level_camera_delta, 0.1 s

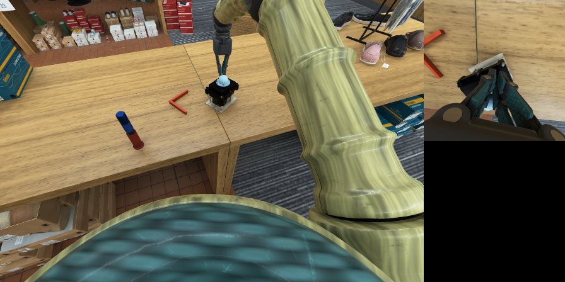R 50 505 805, 2 99 -17, 99 0 11, 6. Base. Camera 655, 0 81 59, 100 0 0

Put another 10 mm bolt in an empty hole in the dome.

R501504500500500500499 B500500500
